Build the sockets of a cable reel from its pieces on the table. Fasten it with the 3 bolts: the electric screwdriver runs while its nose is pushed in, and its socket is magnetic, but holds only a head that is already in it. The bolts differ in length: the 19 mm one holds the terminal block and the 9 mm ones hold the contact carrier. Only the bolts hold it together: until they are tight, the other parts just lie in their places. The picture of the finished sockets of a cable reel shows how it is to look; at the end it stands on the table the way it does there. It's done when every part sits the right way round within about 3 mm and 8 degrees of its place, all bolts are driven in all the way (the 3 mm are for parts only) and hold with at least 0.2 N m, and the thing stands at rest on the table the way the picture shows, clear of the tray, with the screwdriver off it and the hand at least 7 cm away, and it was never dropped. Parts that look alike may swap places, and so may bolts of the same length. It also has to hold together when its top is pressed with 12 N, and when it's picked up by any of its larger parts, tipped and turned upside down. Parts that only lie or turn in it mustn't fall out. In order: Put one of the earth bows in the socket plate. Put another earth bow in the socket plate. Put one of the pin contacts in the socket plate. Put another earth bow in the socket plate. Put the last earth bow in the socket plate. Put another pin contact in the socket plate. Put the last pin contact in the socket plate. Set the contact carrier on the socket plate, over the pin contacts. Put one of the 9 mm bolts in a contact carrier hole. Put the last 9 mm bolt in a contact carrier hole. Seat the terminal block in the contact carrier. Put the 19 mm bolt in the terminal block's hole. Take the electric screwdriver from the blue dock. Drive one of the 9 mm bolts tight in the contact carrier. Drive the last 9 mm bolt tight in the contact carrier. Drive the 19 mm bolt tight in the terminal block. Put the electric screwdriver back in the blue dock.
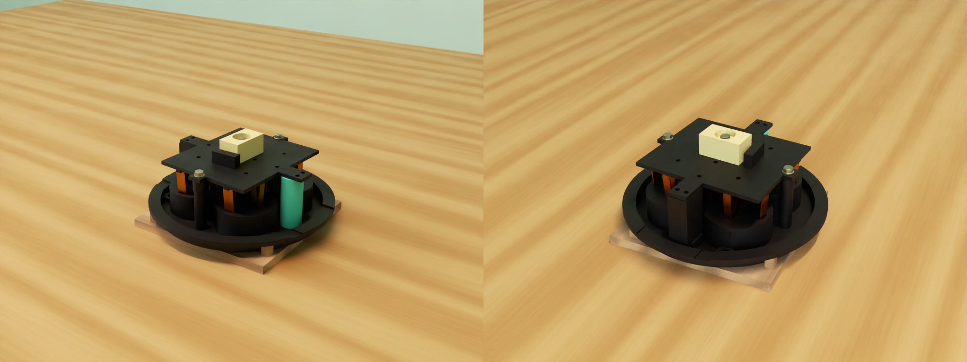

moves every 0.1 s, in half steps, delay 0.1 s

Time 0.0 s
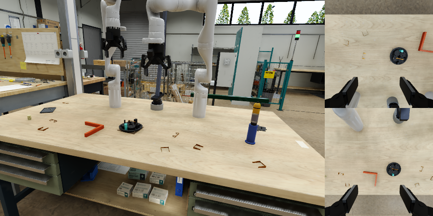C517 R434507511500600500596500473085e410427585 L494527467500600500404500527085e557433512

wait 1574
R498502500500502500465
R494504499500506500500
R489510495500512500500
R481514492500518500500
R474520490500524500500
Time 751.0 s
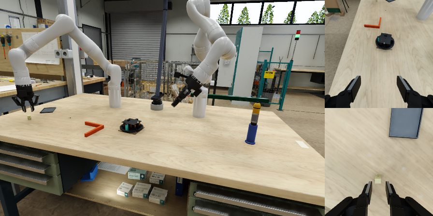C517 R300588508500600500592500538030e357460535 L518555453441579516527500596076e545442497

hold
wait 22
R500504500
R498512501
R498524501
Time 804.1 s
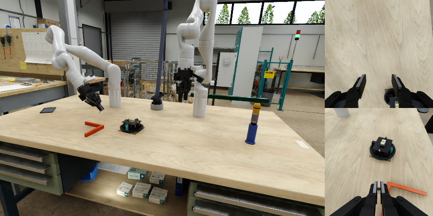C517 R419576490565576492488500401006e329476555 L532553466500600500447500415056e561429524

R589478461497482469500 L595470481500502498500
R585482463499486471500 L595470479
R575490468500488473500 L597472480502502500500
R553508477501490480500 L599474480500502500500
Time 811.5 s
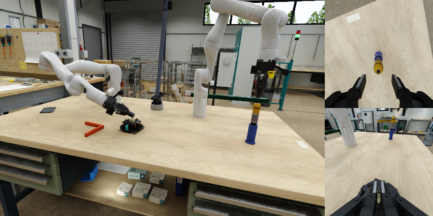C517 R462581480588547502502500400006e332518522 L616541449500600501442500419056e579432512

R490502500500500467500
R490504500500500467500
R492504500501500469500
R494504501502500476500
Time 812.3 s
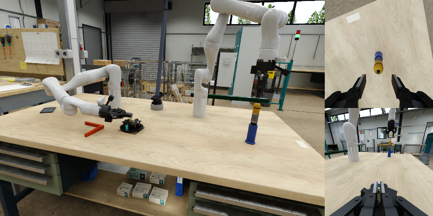C517 R459582480599514502502500400006e326555533 L616541449500600501442500419056e579432512

hold
hold
hold
hold
hold
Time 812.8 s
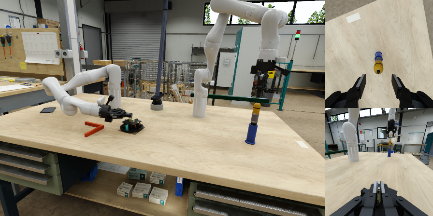C517 R460582480599514502502500400006e326555533 L616541449500600501442500419056e579432512

hold
hold
hold
hold
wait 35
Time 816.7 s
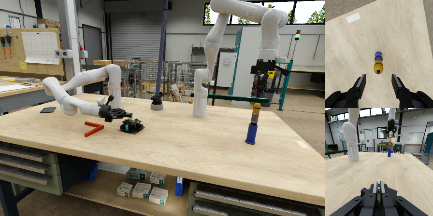C517 R460582480599514502502500400006e326555533 L616541449500600501442500419056e579432512

R500504500
R500508500
R500510500
R500508500
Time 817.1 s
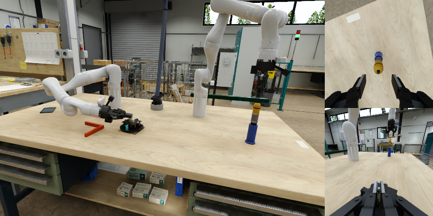C517 R460583480599514502502500400006e326555533 L616541449500600501442500419056e579432512

R500506502
hold
hold
hold
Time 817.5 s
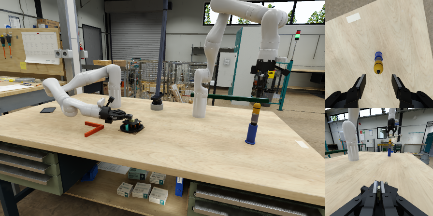C517 R460584480599514502502500400006e326556533 L616541449500600501442500419056e579432512

hold
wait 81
R500500500500500500514
R500500500500500500507 L500506500
L500516502
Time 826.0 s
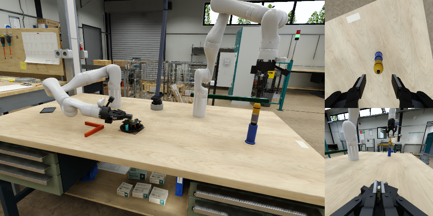C517 R460584480599514502502500400008e326556533 L616541449500600501442500419056e579432512

R500494500 L500532502
R500484500 L501548502
R494472499 L501558502
R486466499 L500560502
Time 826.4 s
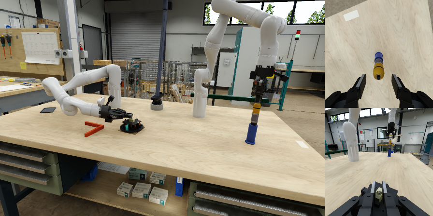C517 R459582480599514502502500400013e326555533 L616549449500600501442501419056e580433509

R478462499 L500556502
R475460500 L500548502
R480466499 L500534500
R486476499 L499520498
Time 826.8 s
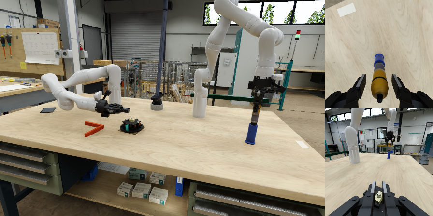C517 R455574480599515502502500400013e324549535 L616560449500600501442501419056e582435504

R492488500 L500510500
hold
hold
L500498500498500500460
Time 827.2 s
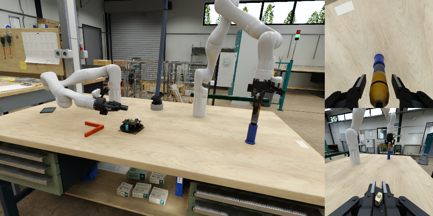C517 R453572480599515502502500400013e323547536 L616562449500600501442501419056e582436503

L500498500498500500460
L500500500500500500460
L500500500500500500460
L500500500500500500490
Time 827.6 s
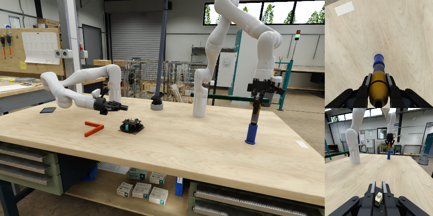C517 R454572480599514502502500400013e323547536 L616562449500600500442500419030e582436504

L500502500500500500490
L500500500500500500490
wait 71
R500500500500500500494
R499502498500498502500 L500494500
R497502495499496504500 L500484500
R496504489499490506500 L500464500
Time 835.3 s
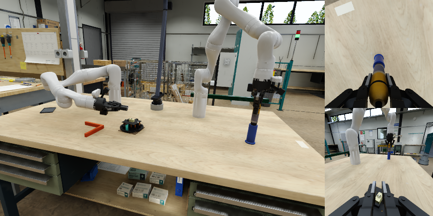C517 R453572480599515503503500400005e323547535 L616562449500600500442500419030e582436504

R493508484500484508500 L501442496
R493514478499478512500 L501420496
R490518471498474516500 L500408500e482486533
R493520470496470516500 L500400500
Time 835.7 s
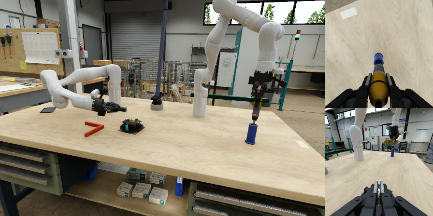C517 R452574477597521512513500401004e327542528 L616551449500600500442500419030e581434509

R496522472496472516500 L494402499
R505526481497476514500 L469426503
R513532489497482512500 L432458511
R521536499498488508500 L406488517502502499500
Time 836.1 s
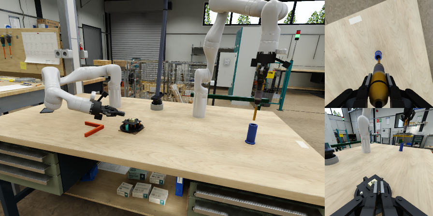C517 R451578471590531529531500405004e339537514 L614532449500600500442499418030e577431516

R523534506 L400498515
R521528507 L400502515
R513518507 L400502515
R507508504 L400502515
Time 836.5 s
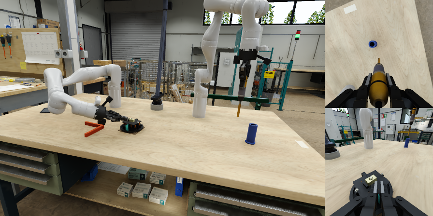C517 R455585472588534534536500407004e345539509 L594531453501600501442501419030e572428525

L398504515
L399504517
L401504520
L401502520
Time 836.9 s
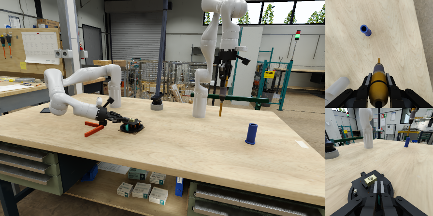C517 R456586472588534534536500407004e345539509 L573532456501600501442501419030e570427531

L401498520
L401500520
L401500518
L402502516
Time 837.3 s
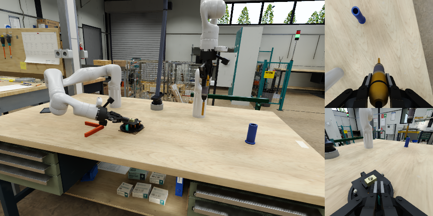C517 R456586472588534534536500407004e345539509 L552533460501600501442501419030e568427533

L402500516
L401502518
L399500517
L400502515
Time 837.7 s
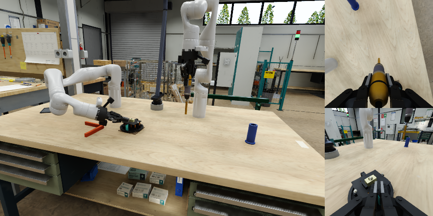C517 R456586472588534534536500407004e345539509 L531533464501600501442501419030e565428530

L402502516
L402502516
L400498515
L397500517
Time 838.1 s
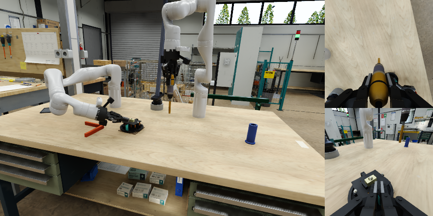C517 R456586472588534534536500407004e345539509 L510534467501600501442501419030e558429524

L399504517e446514477
L401504518
L406502517
L412508514
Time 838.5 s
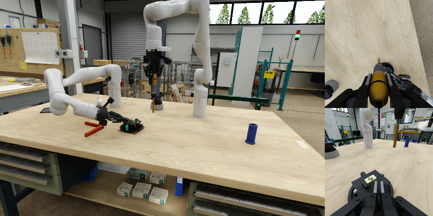C517 R456586472588534534536500407004e345539509 L489534471501600501442501419030e547433518

L423520513
L448530510
L474538506
L492532500
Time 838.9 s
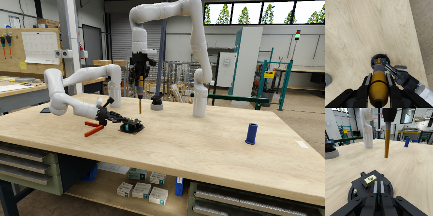C517 R456586472588534534536500407004e345539509 L474538474501600501441501419030e537437514

L499522498
L500508498
hold
hold
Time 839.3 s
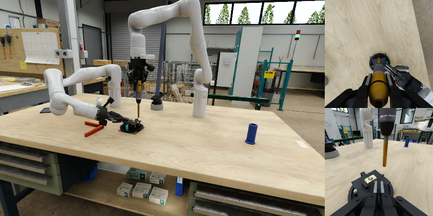C517 R456586472588534534536500407004e345539509 L472544474500600501441501419030e535438513

hold
hold
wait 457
L500502500
L498508500
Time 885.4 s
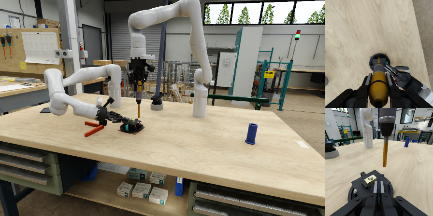C517 R456586472588534534536500407004e345539509 L473544474500600501441501419030e535438513

L496516501
L495520503
L495520503
L498518501
